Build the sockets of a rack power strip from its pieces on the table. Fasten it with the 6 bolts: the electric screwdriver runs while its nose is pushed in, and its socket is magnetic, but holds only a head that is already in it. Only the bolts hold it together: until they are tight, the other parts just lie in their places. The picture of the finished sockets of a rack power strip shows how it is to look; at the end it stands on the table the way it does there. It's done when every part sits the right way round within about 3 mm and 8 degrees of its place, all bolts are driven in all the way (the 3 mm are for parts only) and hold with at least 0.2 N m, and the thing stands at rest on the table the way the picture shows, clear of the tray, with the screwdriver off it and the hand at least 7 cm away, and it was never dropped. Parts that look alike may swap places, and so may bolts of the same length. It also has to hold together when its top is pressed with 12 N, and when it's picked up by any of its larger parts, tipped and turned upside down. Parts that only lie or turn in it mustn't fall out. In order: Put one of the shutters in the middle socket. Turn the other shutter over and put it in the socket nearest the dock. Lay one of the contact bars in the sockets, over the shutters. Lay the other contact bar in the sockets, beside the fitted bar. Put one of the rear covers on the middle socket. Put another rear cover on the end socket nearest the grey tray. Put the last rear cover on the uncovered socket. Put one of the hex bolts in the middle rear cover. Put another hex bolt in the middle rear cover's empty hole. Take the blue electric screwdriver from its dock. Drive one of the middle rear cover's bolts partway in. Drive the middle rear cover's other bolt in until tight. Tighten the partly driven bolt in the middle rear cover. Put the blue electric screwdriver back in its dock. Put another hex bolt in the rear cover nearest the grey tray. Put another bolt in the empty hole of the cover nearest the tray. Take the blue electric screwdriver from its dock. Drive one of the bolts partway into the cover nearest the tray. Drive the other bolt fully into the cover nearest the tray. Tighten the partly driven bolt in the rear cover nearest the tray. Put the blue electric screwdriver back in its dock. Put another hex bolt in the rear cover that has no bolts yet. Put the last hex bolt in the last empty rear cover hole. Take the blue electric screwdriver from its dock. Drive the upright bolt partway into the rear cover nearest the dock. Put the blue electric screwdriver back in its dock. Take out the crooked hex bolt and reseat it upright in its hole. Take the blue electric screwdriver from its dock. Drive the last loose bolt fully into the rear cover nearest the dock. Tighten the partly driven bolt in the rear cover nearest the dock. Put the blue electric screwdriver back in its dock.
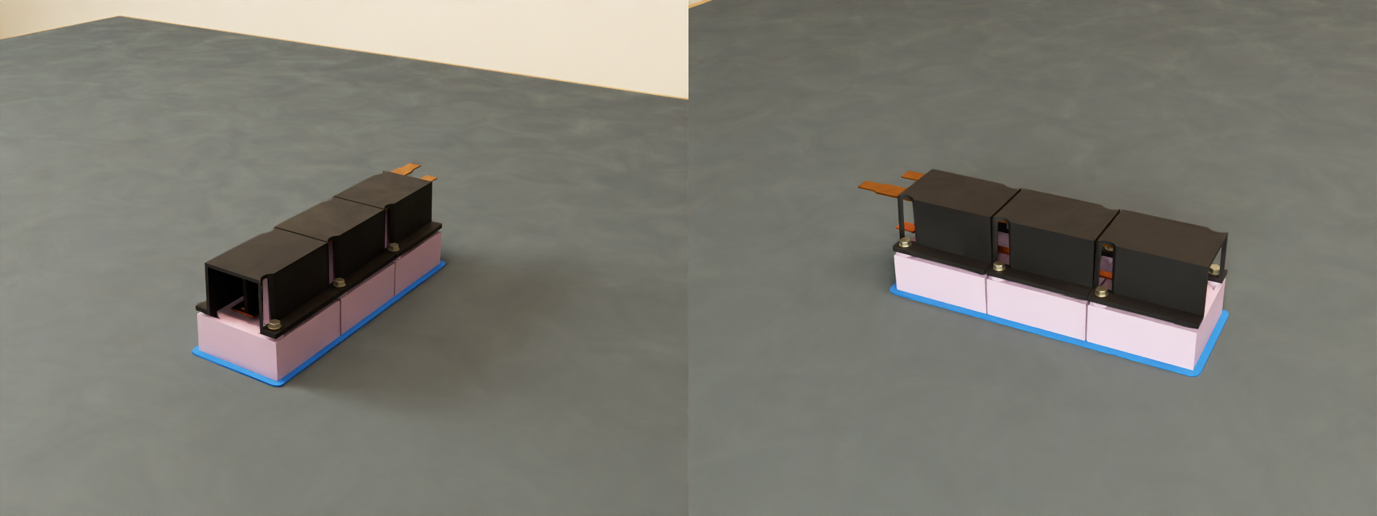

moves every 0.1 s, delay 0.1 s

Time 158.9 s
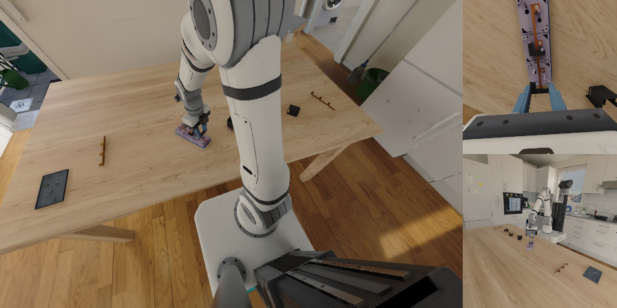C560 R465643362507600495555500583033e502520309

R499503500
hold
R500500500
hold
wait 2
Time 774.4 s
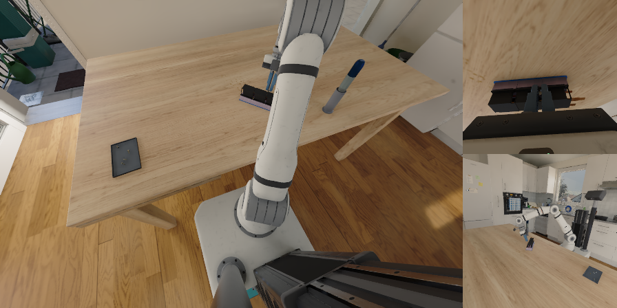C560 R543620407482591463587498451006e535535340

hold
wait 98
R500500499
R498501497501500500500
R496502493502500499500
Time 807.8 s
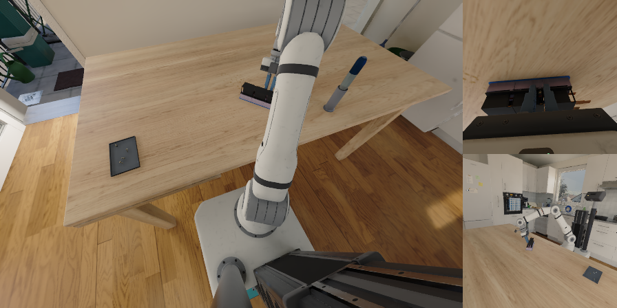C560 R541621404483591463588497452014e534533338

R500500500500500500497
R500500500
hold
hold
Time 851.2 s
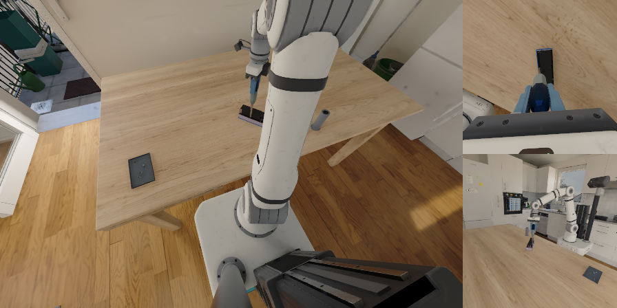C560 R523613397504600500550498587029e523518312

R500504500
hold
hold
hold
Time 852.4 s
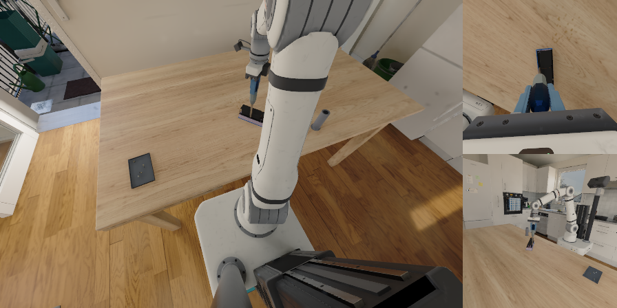C560 R523614397504600500550498587029e523518312

hold
hold
hold
hold
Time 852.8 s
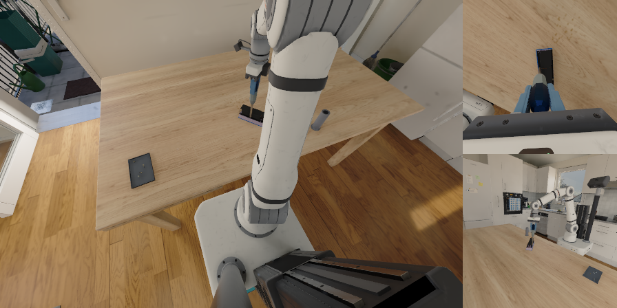C560 R523614397504600500550498587029e523518312

hold
hold
hold
hold
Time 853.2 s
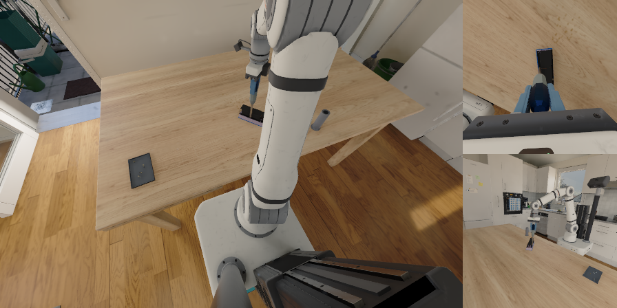C560 R523614397504600500550498587029e523518312

hold
hold
hold
hold
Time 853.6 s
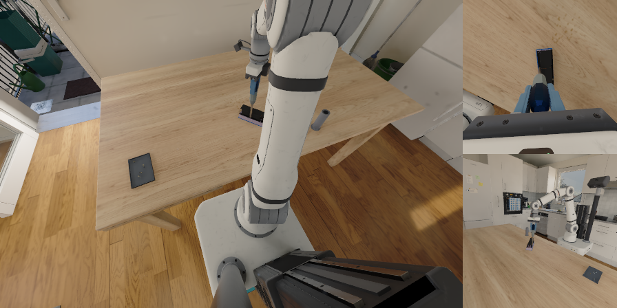C560 R523614397504600500550498587029e523518312

hold
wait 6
R500502499501500500500
R499502498502500499500
R497501495504500498500
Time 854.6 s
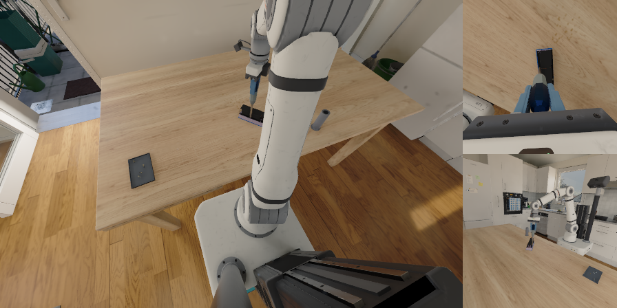C560 R523614397504600500550498587029e523518311

R495501491507500496500
R494502487510500495500
R492503485511500494500
R492504484512500493500
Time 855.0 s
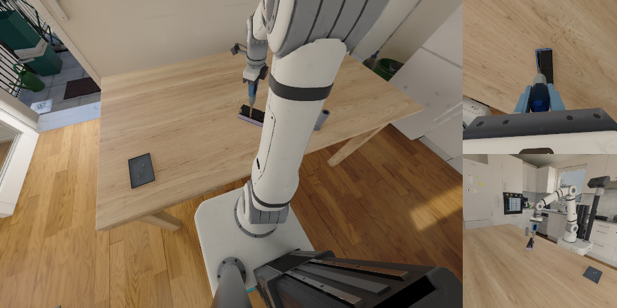C560 R521614393509599509550487586029e522516304

R492505484512500493500
R493505484512500493500
R493505486511500494500
R494504488509500495500
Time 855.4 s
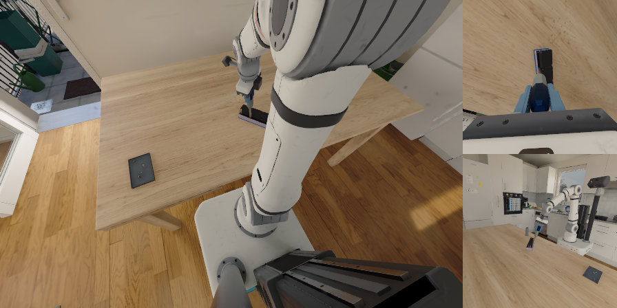C560 R517615386519594527548467582029e521513291

R495502491506500496500
R496499495503500498500
R498497497502500499500
R499496498
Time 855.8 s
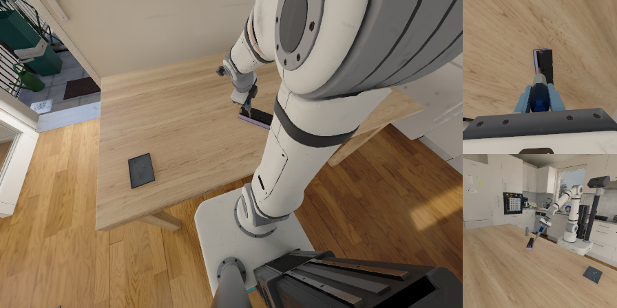C560 R515616382524590536545457578029e521513284

hold
hold
R500499500
hold
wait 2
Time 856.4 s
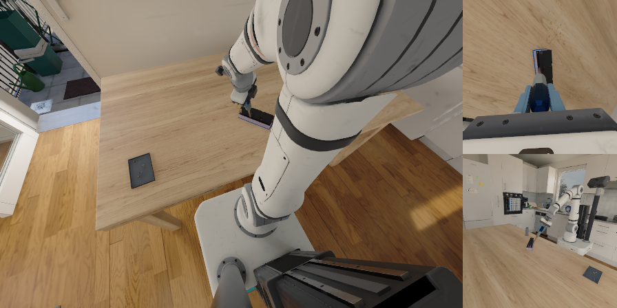C560 R514616382524590537545456578029e521513283

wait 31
R500498501499500500500
R501496502498500501500
R502494503497500502500
R503491504495500503500
R504488507493500504500
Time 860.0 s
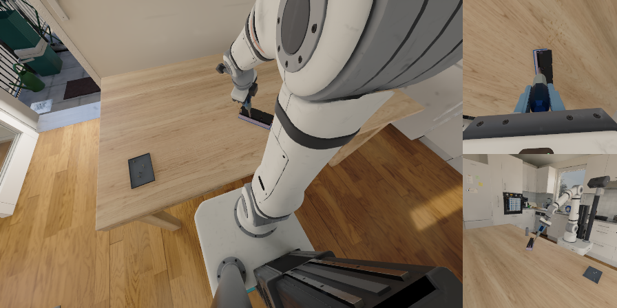C560 R515614382523591534546459579029e521513284

R506486510491500504500
R507484512490500505500
R507483513490500505500
R508483514491500505500
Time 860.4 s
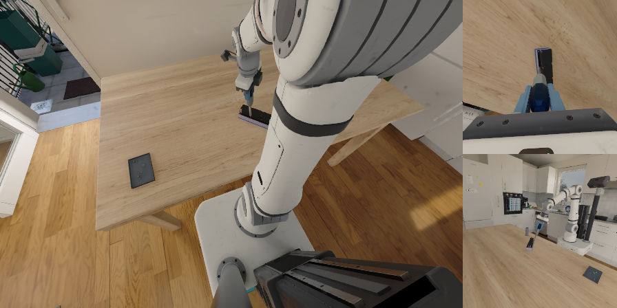C560 R517609386516596522548473583029e521513289

R510484514491500505500
R514488515493500504500
R518493516494500503500
R522496516496500502500
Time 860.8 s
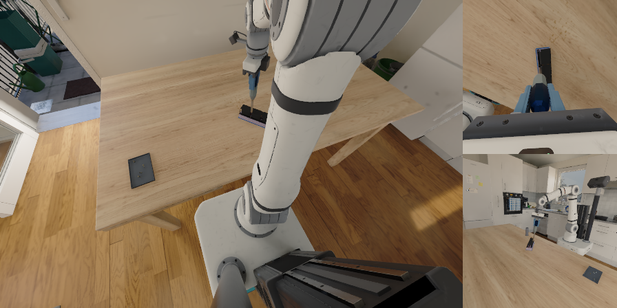C560 R522603392509599509550487586029e522515298

R524497516497500501500
R524498516497500501500
R524499516497500501500
R522502515497500501500
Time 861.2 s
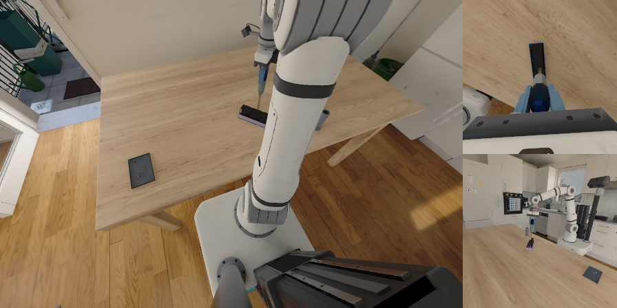C560 R531602399507600503550494587029e525517308

R519504511498500501500
R513509507499500501500
R508514504
R503515501
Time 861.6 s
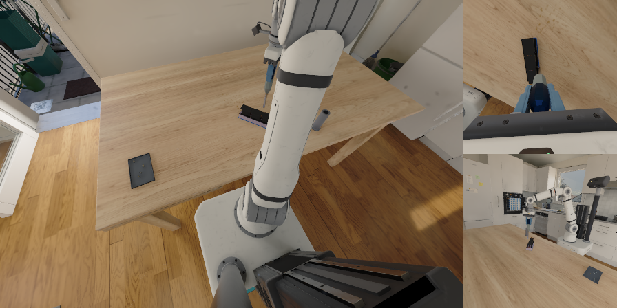C560 R539604404505600500550498587029e528520315

R500513498
R499509497
R499505498
R500502500499500500500
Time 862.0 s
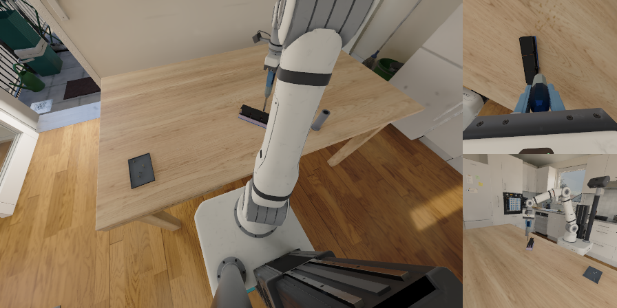C560 R540610404505600500550498587029e528521317

R500500500
hold
hold
hold
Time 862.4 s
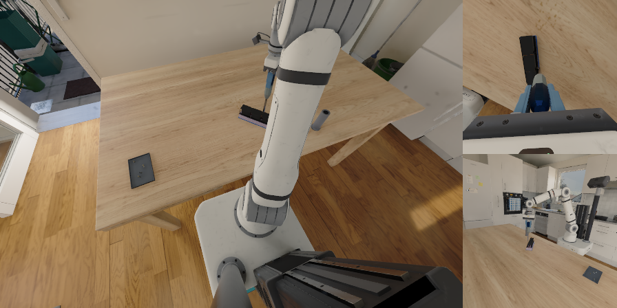C560 R540611404505600499550499587029e528521318

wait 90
R498499498
R496499495
R495499493
R497500495
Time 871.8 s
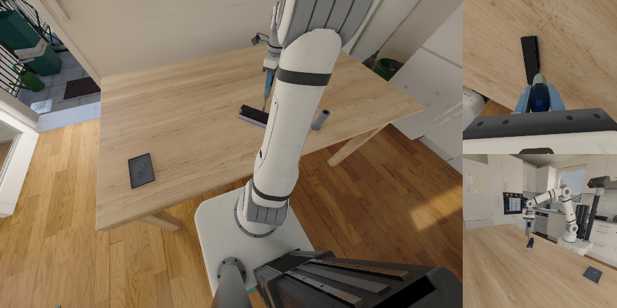C560 R539611403505600499550499587029e528520317

hold
hold
hold
hold
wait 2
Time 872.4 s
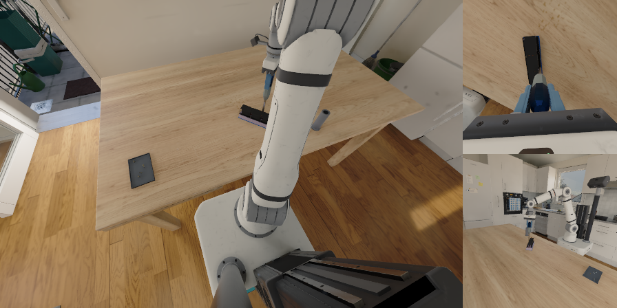C560 R538611402505600499550499587029e527520316

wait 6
R499498500
R498498499500500499500
hold
hold
hold
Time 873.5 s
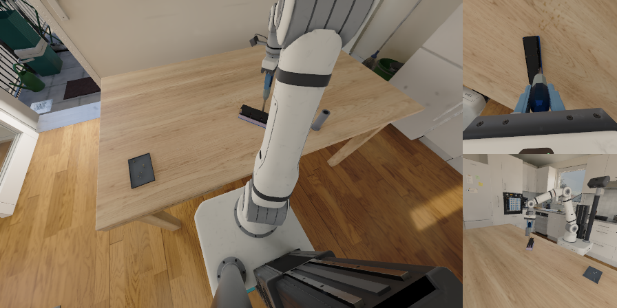C560 R538611402506600499550498587029e527520316

R500499500
hold
hold
hold
R500499500
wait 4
R500500499
R500502499501500500500
R500502499
hold
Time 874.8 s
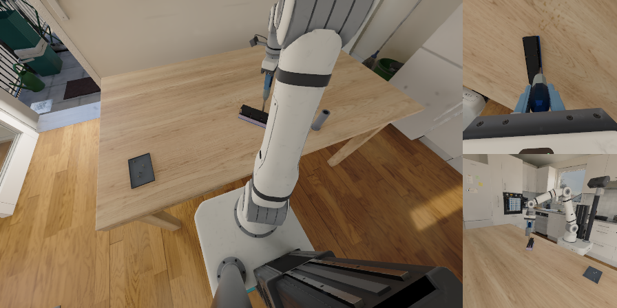C560 R538612402506600499550498587029e527520316

hold
hold
hold
hold
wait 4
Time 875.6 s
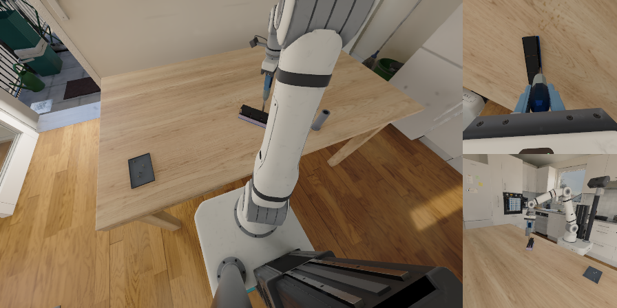C560 R538612402506600500550497587029e527520315

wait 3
R500500500
hold
hold
R500499499
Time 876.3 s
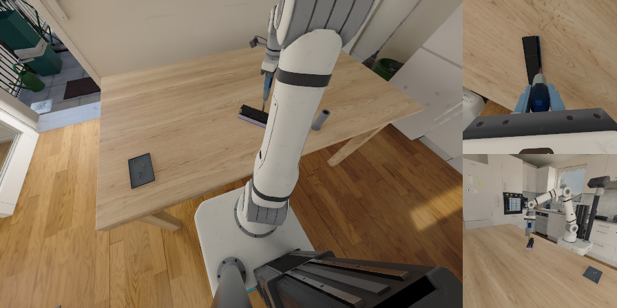C560 R538613402506600499550498587029e527520316

hold
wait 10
R500500500
R500504500e500506500
R500508500e500510500
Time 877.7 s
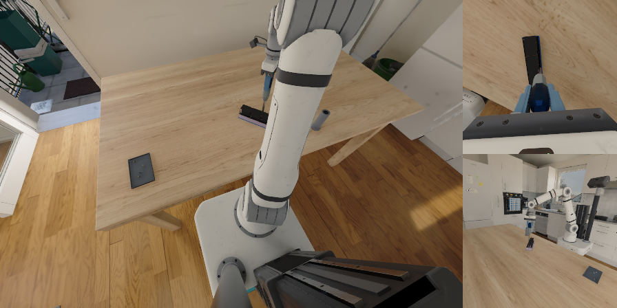C560 R538613402506600500550498587029e527520316

R500509500
hold
hold
hold
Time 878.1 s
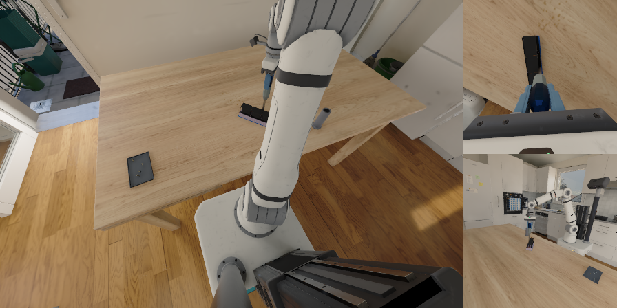C560 R538611402506600500550498587029e527520316

hold
hold
hold
hold
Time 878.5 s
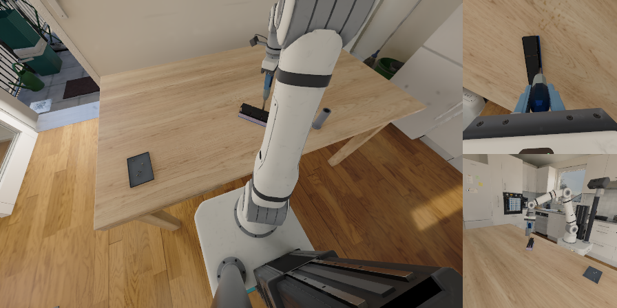C560 R538611402506600500550498587029e527520316

hold
hold
hold
hold
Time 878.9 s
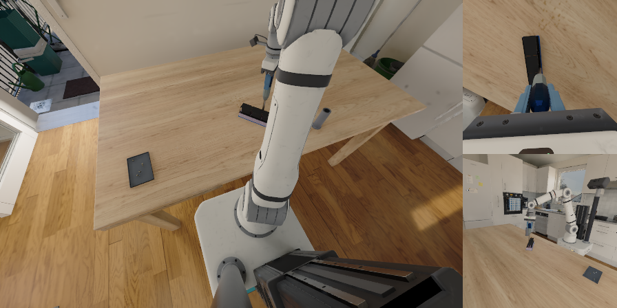C560 R538611402506600500550498587029e527520316

hold
hold
hold
hold
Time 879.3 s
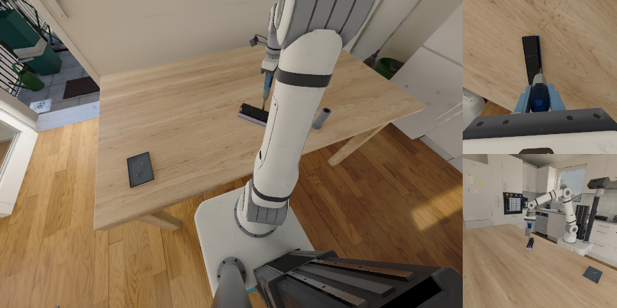C560 R538611402506600500550498587029e527520316

hold
hold
hold
hold
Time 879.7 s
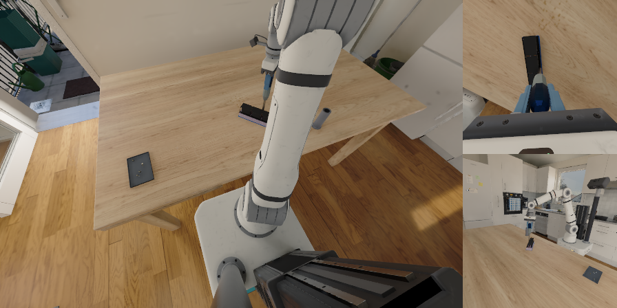C560 R538612402506600500550498587029e527520316

hold
hold
hold
hold
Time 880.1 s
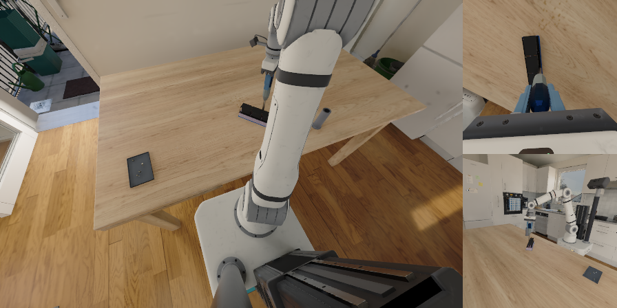C560 R538612402506600500550498587029e527520316

hold
hold
hold
hold
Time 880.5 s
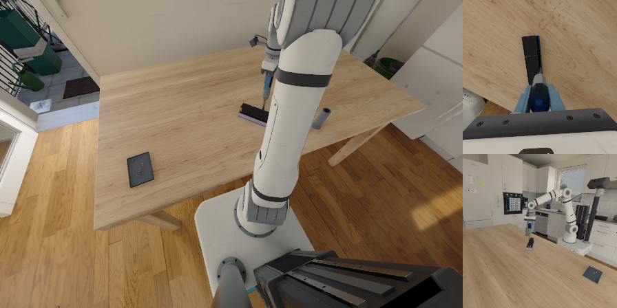C560 R538612402506600499550498587029e527520316

hold
hold
hold
hold
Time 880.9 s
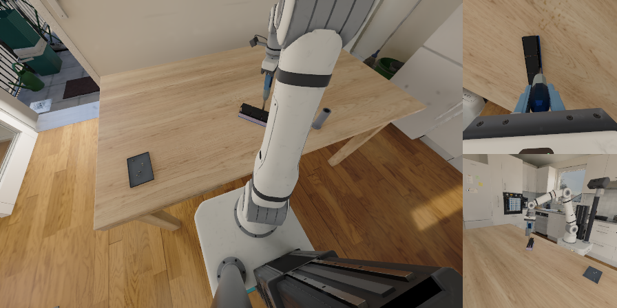C560 R538612402506600499550498587029e527520316

hold
hold
hold
hold
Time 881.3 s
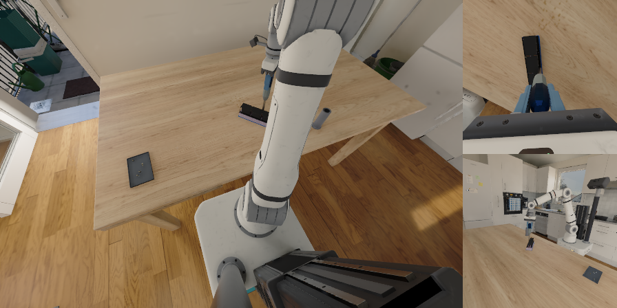C560 R538612402506600499550498587029e527520316

hold
hold
hold
hold
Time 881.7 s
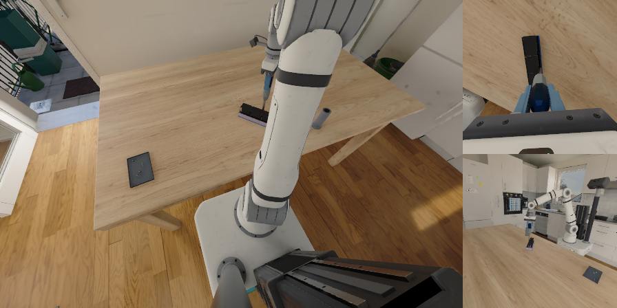C560 R538612402506600499550498587029e527520316

R500503500
hold
hold
hold
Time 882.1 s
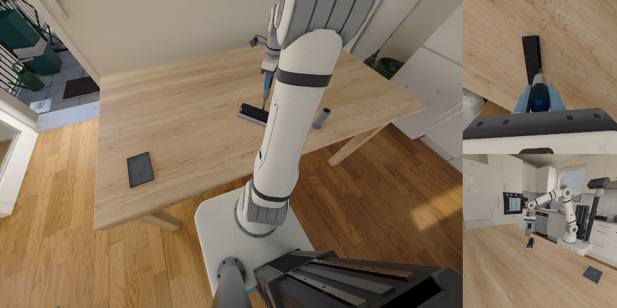C560 R538612402506600499550498587029e527520316

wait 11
R500502500
R501501502499500501500
R503501505496500502500
R505502509493500504500
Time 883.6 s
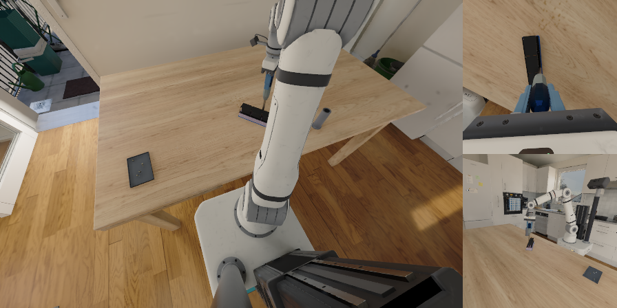C560 R538611402505600498550499587029e527520316

R507503512491500505500
R508504515489500506500
R508505517488500506500
R509506517487500507500
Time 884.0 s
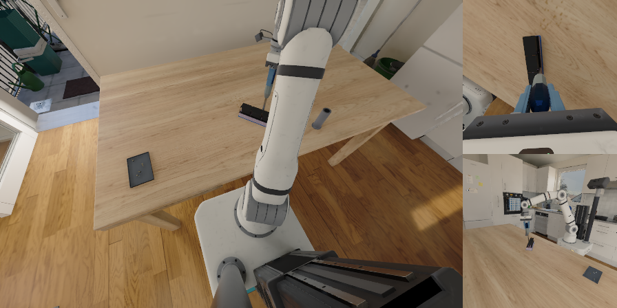C560 R541612408497599484549516586029e531526327

R509507516488500507500
R508507515489500506500
R506505512491500505500
R505503509493500503500
